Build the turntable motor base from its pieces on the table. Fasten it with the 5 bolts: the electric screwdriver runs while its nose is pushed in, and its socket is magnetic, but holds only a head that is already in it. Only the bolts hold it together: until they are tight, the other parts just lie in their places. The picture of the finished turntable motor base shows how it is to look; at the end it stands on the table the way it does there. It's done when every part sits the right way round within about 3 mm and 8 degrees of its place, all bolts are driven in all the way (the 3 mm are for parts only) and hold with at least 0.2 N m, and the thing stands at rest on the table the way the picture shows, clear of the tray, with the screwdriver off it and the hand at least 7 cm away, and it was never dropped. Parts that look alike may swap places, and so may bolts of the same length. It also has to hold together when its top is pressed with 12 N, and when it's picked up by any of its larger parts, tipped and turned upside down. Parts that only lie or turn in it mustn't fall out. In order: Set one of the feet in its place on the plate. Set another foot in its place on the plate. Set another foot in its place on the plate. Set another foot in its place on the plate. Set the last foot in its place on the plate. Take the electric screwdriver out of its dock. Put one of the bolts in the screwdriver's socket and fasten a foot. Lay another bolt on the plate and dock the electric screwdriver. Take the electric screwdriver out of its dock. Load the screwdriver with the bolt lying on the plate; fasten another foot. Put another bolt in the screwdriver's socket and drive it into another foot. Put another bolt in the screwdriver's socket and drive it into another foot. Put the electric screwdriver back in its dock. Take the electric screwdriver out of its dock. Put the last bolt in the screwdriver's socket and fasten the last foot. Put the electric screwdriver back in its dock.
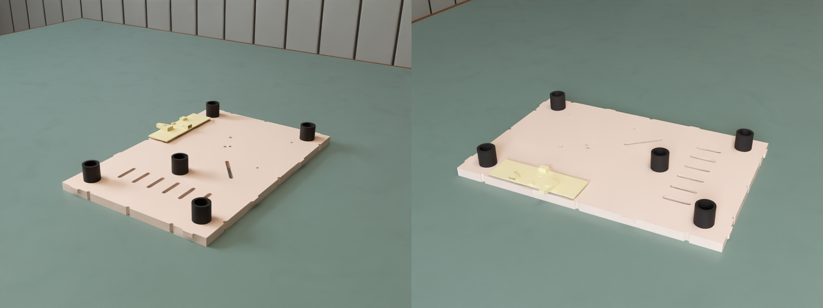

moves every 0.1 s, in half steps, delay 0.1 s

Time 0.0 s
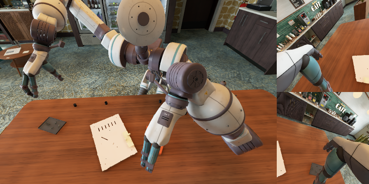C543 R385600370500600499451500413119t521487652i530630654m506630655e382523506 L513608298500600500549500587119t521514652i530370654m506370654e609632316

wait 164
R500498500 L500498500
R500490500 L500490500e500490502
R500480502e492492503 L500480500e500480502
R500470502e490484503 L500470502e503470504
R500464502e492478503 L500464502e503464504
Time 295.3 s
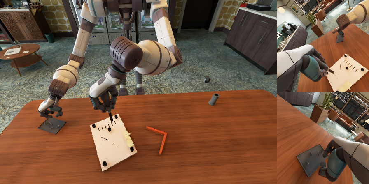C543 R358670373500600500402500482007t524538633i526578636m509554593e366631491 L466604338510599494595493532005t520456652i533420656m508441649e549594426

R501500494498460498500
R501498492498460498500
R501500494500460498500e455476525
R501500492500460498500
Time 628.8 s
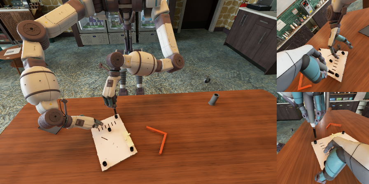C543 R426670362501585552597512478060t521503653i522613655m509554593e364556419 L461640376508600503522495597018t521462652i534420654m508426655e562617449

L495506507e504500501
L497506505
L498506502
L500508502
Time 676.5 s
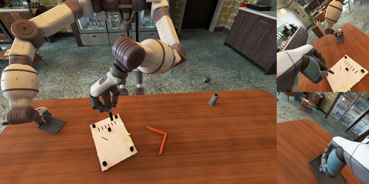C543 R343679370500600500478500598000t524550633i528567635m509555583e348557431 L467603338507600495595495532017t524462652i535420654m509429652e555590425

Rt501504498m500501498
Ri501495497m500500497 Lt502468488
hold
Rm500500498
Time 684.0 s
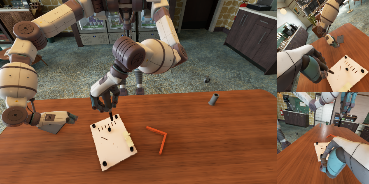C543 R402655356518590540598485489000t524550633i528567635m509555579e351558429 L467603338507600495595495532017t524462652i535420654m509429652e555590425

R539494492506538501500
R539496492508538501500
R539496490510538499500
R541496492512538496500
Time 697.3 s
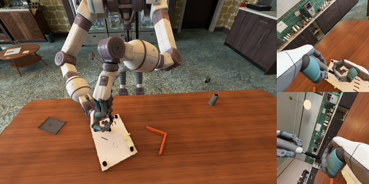C543 R465640342595479479480506402000t524550633i528566635m509556579e359617467 L465608342505600505522494597017t524462652i535420654m509429652e551599430

L494498503497500496500
L498500500
hold
L500502500
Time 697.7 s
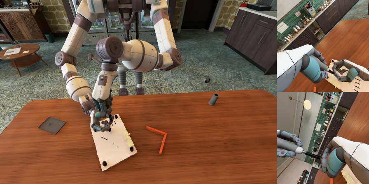C543 R465640342595479479480506402000t524550633i528566635m509556579e359617467 L465609342508600504522495597017t524462652i535420654m509429652e550599430

L500500500500508500500
L500500500500520500500e518492499
L502500500500532500500
L502500500500538500500
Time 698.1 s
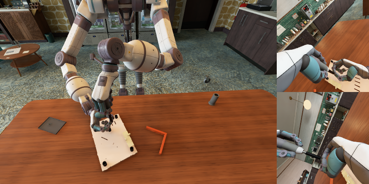C543 R465640342595479479480506402000t524550633i528566635m509556579e359617467 L464609342508600503530495595017t524462652i535420654m509429652e551599430

L502500498500540500500
L500500498500540500500
L500500498500540502500
L500500500500538502500
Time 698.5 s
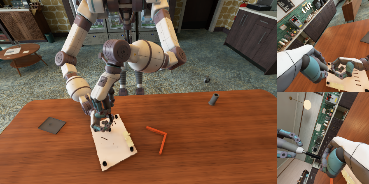C543 R465640342595479479480506402000t524550633i528566635m509556579e359617467 L464609341509600500555495583017t524462652i535420654m509429652e556597429

L500500500500540502500
L500500500500540500500
L500500498500540500500
Rt503507497i502492495 L500500500500540502500
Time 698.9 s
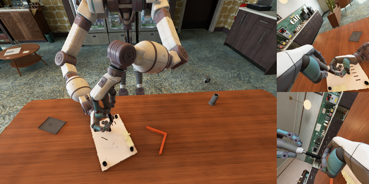C543 R465640342595479479480506402000t524550633i528566635m509556579e359617467 L464609341509600498576495565017t524462652i535420654m509429652e558595429

L500500500500538502500
Rt502506497 L500500500502536500500
L500500500502532500500
Rt502507497 L498500500500526500500
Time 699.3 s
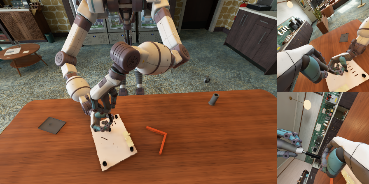C543 R465640342595479479480506402000t524550634i529566635m509556579e359617467 L464609341508600496590495543017t524462652i535420654m509429652e559592427

Rt502507496 L498500500500518500500
L500498500500510500500
L500496500502506500500
hold
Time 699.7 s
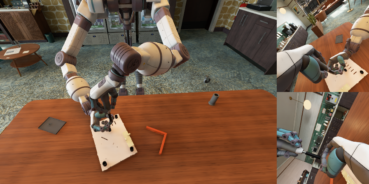C543 R465640342595479479480506402000t524550634i529566635m509556579e359617467 L464609341507600495595495532017t524462652i535420654m509429652e558590426

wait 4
Rt502508496
hold
L500494500
hold
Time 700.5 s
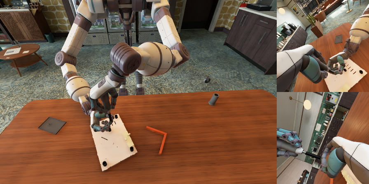C543 R465640342595479479480506402000t524550634i529566635m509556579e359617467 L464609341507600495595494531017t524462652i535420654m509429652e558590426

hold
hold
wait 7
Rt503508496
hold
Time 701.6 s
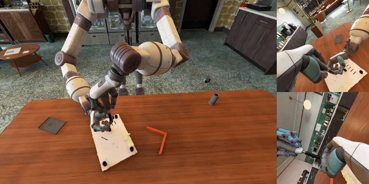C543 R465640342595479479480506402000t525550634i529566635m509556579e359617467 L464608341507600495595494531017t524462652i535420654m509429652e558590426

hold
hold
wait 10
L500500500
L500502500
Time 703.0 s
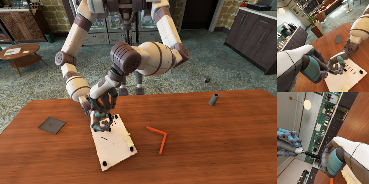C543 R465640342595479479480506402000t525550634i529566635m509556579e359617467 L464608341507600495595494531017t524462652i535420654m509429652e558590426

L500502502500494500500
L500500502500482500500
L502500502500470502500
L502500502500464502500
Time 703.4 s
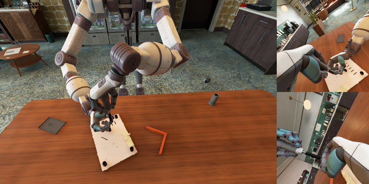C543 R465640342595479479480506402000t525550634i529566635m509556579e359617467 L464609341508600496592494539017t524462652i535420654m509429652e558591426

L502498502500462500500t503468487
L500498500500460498500
L500500500500460500500
L500500502500460500500e501508506
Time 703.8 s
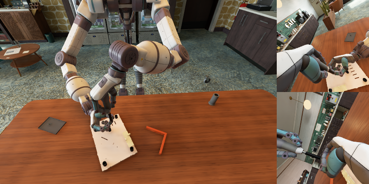C543 R465640342595479479480506402000t525550634i529566635m509556579e359617467 L464609341508600499578494562017t524462652i535420654m509429652e559593428

L500500502500460500500
L500498502498460498500
L500500502500462498500
L500500502500462500500
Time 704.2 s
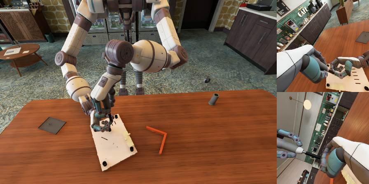C543 R465640342595479479480506402000t525550634i529566635m509556579e359617467 L465609341508600501558495581017t524462652i535420654m509430652e558595429

L500500502500462500500
L500500502500464498500m499510495
L500500502500466498500
L500500502500472498500
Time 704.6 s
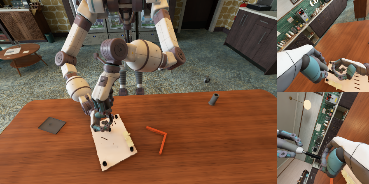C543 R465640342595479479480506402000t525550634i529566635m509556579e359617467 L465609342508600503535494594017t524462652i535420654m508430651e554597429

L500500502500480500500
L500498502500488498500
L500496502
hold
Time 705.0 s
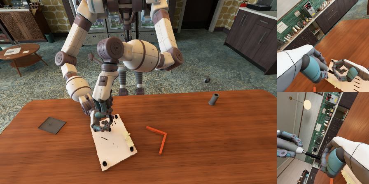C543 R465640342595479479480506402000t525550634i529566635m509556579e359617467 L465609342507600504522494597017t523462652i535420654m508430651e552598429

L500496500500500500500
hold
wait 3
Li496519494
L500496500
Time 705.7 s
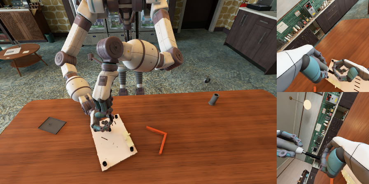C543 R465640342595479479480506402000t525550634i529566635m509556579e359617467 L465609342508600504522494597017t523462652i534420654m508430651e551598429

hold
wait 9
Lt502468487
hold
hold
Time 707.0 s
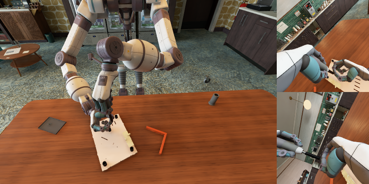C543 R465640342595479479480506402000t525550634i529566635m509556579e359617467 L465608342508600504522494597017t523462652i534419655m508430651e551598429

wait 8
L498496500500500502500
hold
L498498500
L500502500
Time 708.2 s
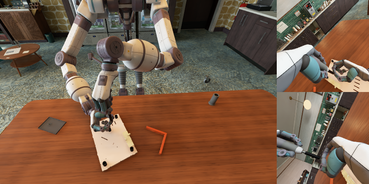C543 R465640342595479479480506402000t525550634i529566635m509556579e359617467 L465608342507600504522494597017t523462652i534419654m508430651e551598429

L500502500
L500502500498502502500
L500500500498514502500
L500500500500526500500
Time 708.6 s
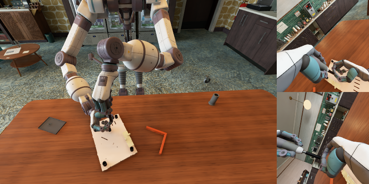C543 R465640342595479479480506402000t525550634i529566635m509556579e359617467 L464609342506600504523495597017t523462652i534419654m508430651e551598429

L500498500500534500500
L500500500500538500500
L502500500500540502500
L500500498500540502500
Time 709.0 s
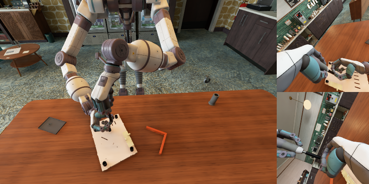C543 R465640342595479479480506402000t525550634i529566635m509556579e359617467 L464609342508600502546495589017t523462652i534419654m508430651e555597430

L500500498500540502500
L500500498500540500500
L500500500500540500500
L500500500500540502500
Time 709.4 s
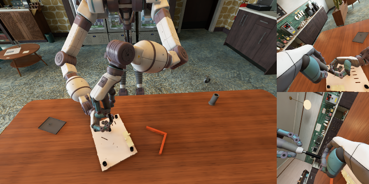C543 R465640342595479479480506402000t525550634i529566635m509556579e359617467 L464609341508600499569495572017t523462652i534419654m508430651e558595429

L500500500502538502500
L500500498502538500500
L498500500500538500500e502482488
L498500500500536502500t501468488m500509496
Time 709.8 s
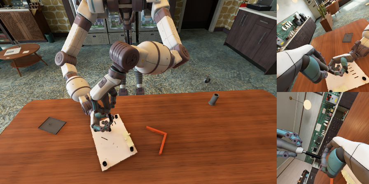C543 R465640342595479479480506402000t525550634i529566635m509556579e359617467 L464609341507600497588495548017t523462652i534419654m508430651e559591427

L500500500500528502500
L500498500500522500500
L500498500502514500500
L500498500502508500500
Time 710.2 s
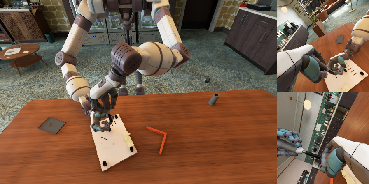C543 R465640342595479479480506402000t525550634i529566635m509556579e359617467 L464609341507600496594495533017t523462652i534419654m507430652e558589425

hold
Lt502468487
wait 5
L500494502
Rt502508495
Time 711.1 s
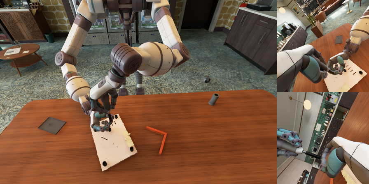C543 R465640342595479479480506402000t525550634i529566635m509556579e359617467 L464609341506600497595495531017t523462652i534419655m507430652e558589425

L500494500
hold
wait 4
L500496500
L500494500
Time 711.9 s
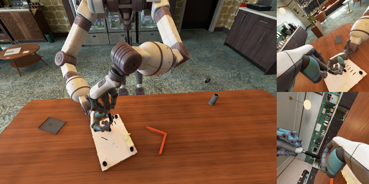C543 R465640342595479479480506402000t525550633i529566635m509556579e359617467 L464608341506600497595495531017t523462652i534419655m507430652e558589425

L500492500t503468487
L500490500
L500490500
L500490500
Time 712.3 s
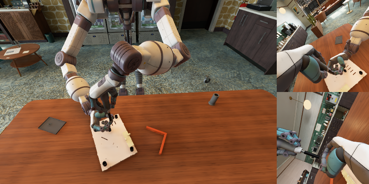C543 R465640342595479479480506402000t525550633i529566635m509556579e359617467 L464607341506600497595495531017t523462652i534419655m507430652e558588425

L500490502
L500490502
L502488498
L505488495
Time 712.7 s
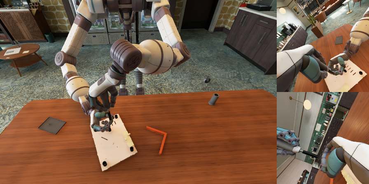C543 R465640342595479479480506402000t525550633i529566635m509556579e359617467 L464605341506600497595495531017t523462652i534419655m507430652e558588424

R500500500 L509484491
L511484490
L510484488
L509486491
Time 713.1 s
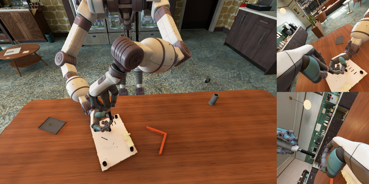C543 R465640342595479479480506402000t525550633i529566635m509556579e359617467 L466603339506600497595495531017t523462652i534419655m507430652e558586424

L507488493
hold
hold
hold
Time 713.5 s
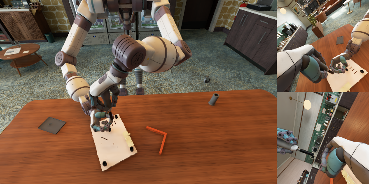C543 R465640342595479479480506402000t525550633i529566635m509556579e359617467 L467601338506600497595495531017t523462652i534419655m507430652e558585423

Ri500493496
hold
hold
hold
hold
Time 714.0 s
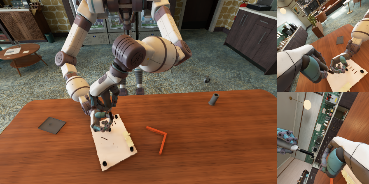C543 R465640342595479479480506402000t525550633i528566635m509556579e359617467 L467601338506600497595495531017t523462652i534419655m507430652e558585423

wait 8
L497504507
L494514515
L493520519
L492520517
L496516513
